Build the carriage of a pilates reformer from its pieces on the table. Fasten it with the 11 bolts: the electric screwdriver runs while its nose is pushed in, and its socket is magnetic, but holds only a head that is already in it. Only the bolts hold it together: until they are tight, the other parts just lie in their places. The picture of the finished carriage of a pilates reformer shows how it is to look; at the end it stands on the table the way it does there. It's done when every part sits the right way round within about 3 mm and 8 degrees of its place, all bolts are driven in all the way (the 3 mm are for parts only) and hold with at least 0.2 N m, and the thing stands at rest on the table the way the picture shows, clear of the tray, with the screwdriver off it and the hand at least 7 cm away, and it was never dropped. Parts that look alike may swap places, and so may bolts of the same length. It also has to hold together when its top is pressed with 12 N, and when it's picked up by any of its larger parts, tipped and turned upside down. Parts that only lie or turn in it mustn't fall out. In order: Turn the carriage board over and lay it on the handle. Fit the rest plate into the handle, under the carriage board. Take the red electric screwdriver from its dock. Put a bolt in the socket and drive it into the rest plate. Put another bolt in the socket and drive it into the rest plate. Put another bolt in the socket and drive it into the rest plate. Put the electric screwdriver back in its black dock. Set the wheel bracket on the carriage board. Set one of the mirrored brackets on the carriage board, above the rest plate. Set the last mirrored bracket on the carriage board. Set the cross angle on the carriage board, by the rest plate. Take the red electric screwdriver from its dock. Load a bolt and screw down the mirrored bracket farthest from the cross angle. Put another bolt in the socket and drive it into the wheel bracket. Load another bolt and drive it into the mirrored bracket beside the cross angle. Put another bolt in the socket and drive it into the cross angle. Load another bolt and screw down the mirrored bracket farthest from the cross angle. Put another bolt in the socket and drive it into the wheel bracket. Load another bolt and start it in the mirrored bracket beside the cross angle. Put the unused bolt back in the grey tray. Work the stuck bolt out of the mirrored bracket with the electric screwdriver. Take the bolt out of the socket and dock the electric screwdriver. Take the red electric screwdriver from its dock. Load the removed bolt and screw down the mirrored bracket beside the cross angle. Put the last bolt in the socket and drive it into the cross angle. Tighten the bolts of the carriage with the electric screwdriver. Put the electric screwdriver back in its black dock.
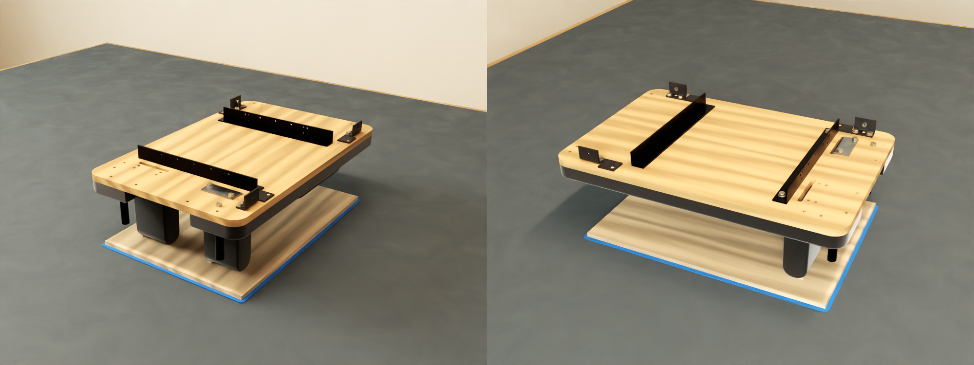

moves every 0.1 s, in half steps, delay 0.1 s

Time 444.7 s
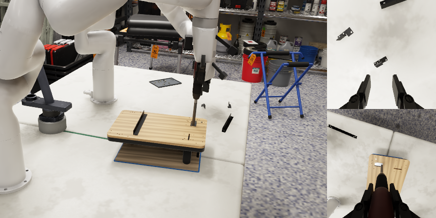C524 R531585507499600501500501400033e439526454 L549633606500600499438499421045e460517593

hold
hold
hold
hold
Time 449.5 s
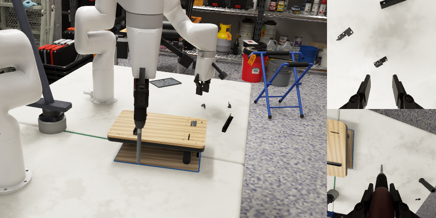C524 R487572421499600501505501400033e390512463 L549633606500600499438499421045e461517593

R449496400
R451498403
R452500406
R450498405500498500500
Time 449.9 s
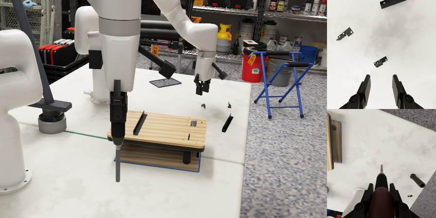C524 R477572400499600501505501400033e390512461 L549633606500600499438499421045e460517593

R448496406
R448494406
R449492407
R449496407498498499500
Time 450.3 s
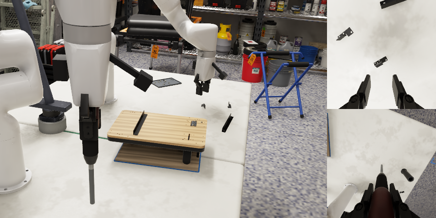C524 R467571380499600501506501400033e393511456 L549633606500600499438499421045e460517593

R448496406
R449494407
R448496406
R449500407499498502500
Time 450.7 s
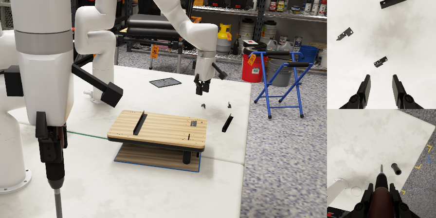C524 R456571360499600501507501400033e397511448 L549633606500600499438499421045e460517593

R455502413
R460508420
R466514435
R477518455
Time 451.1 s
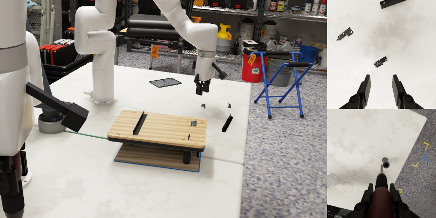C524 R447573343499600501508501400033e402513439 L549633606500600499438499421045e460517593

R492518477
R496516491
R499508497
R500502500
